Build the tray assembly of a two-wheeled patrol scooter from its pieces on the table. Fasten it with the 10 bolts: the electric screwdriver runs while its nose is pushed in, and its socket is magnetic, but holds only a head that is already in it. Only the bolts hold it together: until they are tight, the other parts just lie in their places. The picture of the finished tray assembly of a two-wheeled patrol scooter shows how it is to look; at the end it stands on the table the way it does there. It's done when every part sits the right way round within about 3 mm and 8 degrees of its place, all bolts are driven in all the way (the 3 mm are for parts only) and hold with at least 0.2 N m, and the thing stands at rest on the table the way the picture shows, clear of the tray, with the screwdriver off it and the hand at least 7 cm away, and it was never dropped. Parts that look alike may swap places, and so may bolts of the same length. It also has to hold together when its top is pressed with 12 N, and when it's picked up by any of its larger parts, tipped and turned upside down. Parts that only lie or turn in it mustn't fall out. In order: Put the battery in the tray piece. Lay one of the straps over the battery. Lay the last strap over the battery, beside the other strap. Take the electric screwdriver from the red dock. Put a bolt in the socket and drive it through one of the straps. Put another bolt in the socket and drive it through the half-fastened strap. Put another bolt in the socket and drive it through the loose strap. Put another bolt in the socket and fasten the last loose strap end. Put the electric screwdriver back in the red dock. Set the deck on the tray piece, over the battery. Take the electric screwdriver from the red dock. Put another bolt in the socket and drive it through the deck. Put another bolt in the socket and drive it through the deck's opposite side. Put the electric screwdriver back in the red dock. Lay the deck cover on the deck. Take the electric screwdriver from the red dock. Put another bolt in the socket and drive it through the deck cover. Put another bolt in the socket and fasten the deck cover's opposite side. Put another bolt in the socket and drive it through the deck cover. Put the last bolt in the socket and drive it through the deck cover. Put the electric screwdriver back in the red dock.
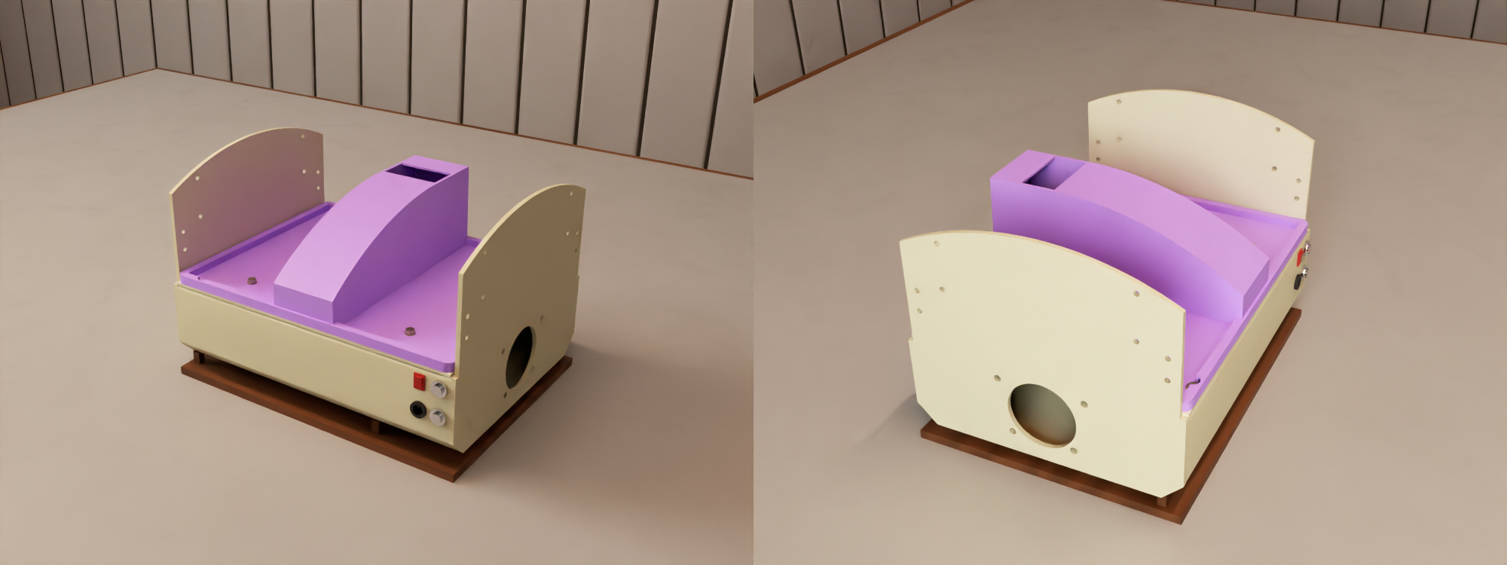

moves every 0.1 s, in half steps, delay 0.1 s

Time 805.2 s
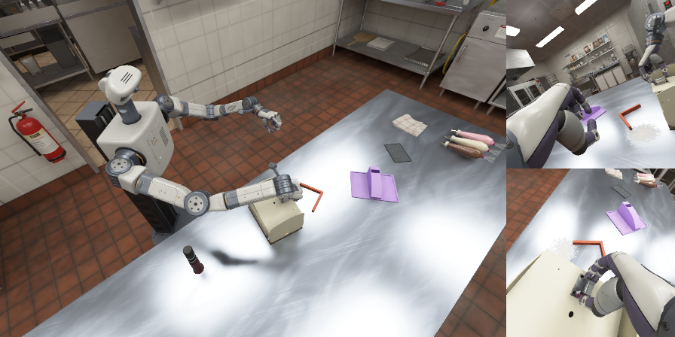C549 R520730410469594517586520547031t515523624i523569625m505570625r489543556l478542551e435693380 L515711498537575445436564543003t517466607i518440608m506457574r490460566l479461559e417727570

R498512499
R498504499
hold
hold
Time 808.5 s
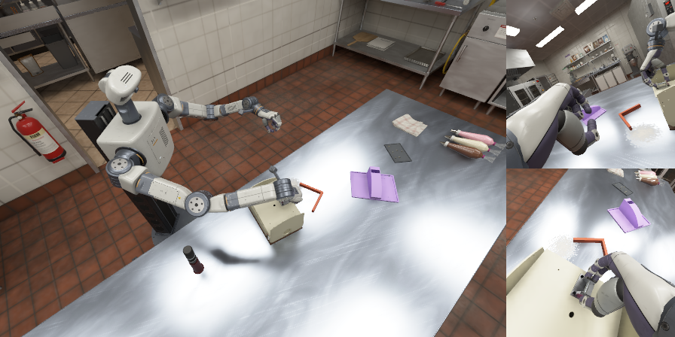C549 R521734409469594517586520547031t514523624i523569625m505570625r489543556l478542551e435694381 L515711498537575445436564543003t517466607i518440608m506457574r490460566l479461559e417727570

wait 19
Rt507545478
R497494501497500501500
R497496501e497496492
R496500503496498500500 Le498498499
R496502503492498498500
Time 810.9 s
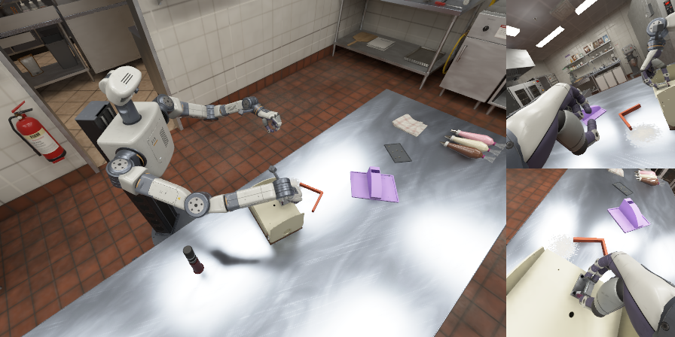C549 R520735409469594516586520547031t514523624i523569625m505570625r489543556l478542551e435694380 L515711498537575445436564543003t517466607i518440608m506457574r490460566l479461559e418727570

R496502503491498496500
R496508500490498498500
R497504501488498497500
R496504503488498497500t507545478
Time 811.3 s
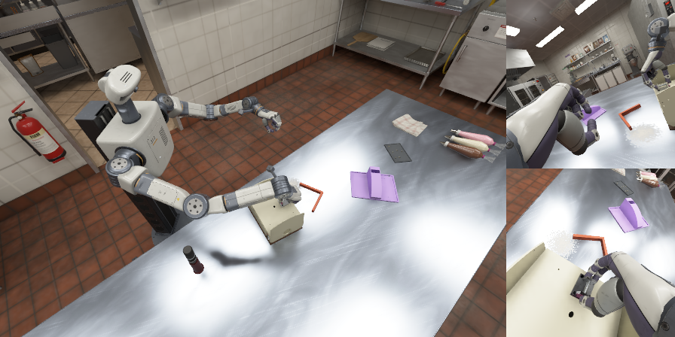C549 R520737410473596509586520547031t515523624i523569625m505570625r489543556l478542551e434695378 L515711498537575445436564543003t517466607i518440608m506457574r490460566l479461559e417726570

R496504505489498495500
R496504505489500495500
R496504505488500497500
R496504505490498498500
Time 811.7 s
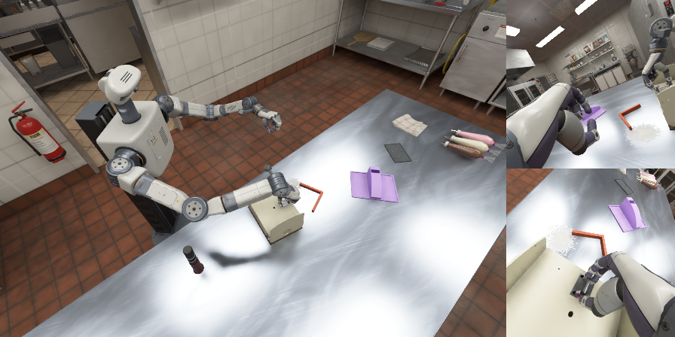C549 R520739410477597501587520546031t515523624i523569625m505570625r489543556l478542551e432697376 L515711498537575445436564543003t517466607i518440608m506457574r490460566l479461559e417726570

R497504505492498498500
R498500504494500499500
R496496503496500500500
hold
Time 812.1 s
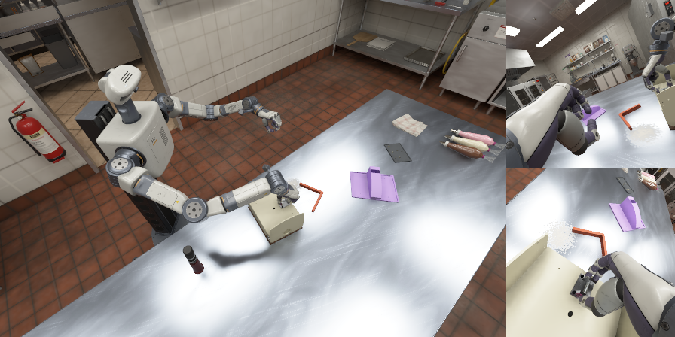C549 R520740411479598496587520545031t516523624i523569625m505570625r489543556l478542551e432698376 L515711498537575445436564543003t517466607i518440608m506457574r490460566l479461559e417726570

hold
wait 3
R500494500
hold
Rt505545478
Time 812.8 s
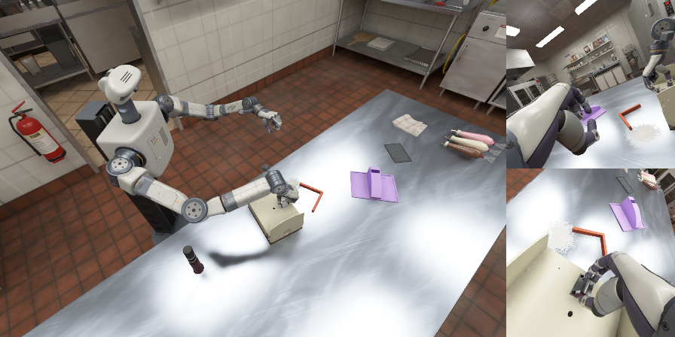C549 R519740410480598495587520546031t516523624i523570625m505569625r489543556l478542551e432698376 L515711498537575445436564543003t517466607i518440608m506457574r490460566l479461559e417726570

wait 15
Rt504545478
hold
hold
hold
hold
hold
hold
hold
hold
